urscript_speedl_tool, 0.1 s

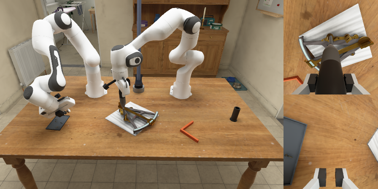R -473 717 936, 37 80 47, 87 -48 13, 13. L -114 585 958, 4 100 -1, -42 3 91, 37. Camera 822, 1 53 85, 100 -1 0

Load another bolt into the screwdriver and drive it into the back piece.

speedl(in_tool([0.051, -0.089, -0.012, 0.69, -0.24, -0.85]), a=5) # right
rq_move(217) # right
speedl(in_tool([0.000, 0.001, 0.000, 0.00, 0.00, 0.00]), a=5) # left
rq_move(167) # left
